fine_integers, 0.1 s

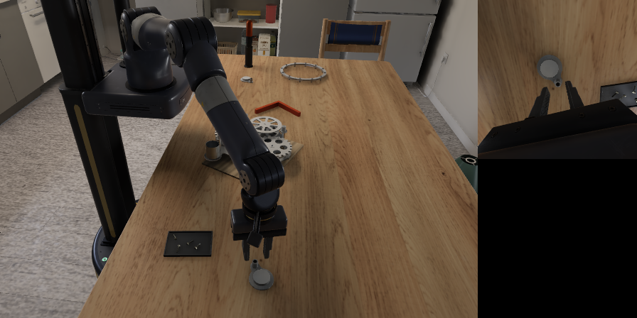R 453 -520 812, -1 1 -100, -96 -26 1, 34. Base. Camera 473 -1048 1439, -9 81 -57, 99 12 1
45331,-52023,81207,24952,-19065,-198,3393,0,0,0

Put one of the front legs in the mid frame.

45179,-52015,80413,24951,-19062,-196,3393,-18,-5,-1
